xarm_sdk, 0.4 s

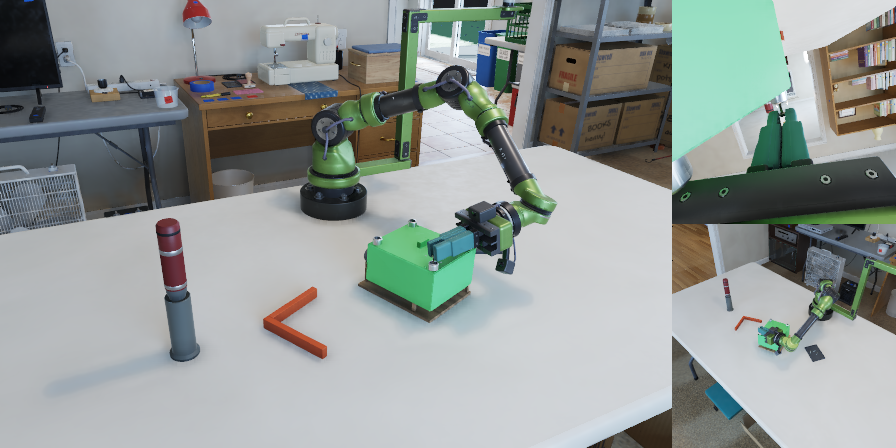R 502 -42 137, 3 -98 -17, 100 3 4, 6. Camera 1163 -548 581, -81 39 -44, 43 90 1
arm.set_servo_cartesian([502.5, -42.3, 136.8, 166.7, 79.9, 78.4])
arm.set_gripper_position(55)

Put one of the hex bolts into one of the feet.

arm.set_servo_cartesian([502.4, -41.8, 133.9, 166.9, 79.7, 78.5])
arm.set_gripper_position(2)
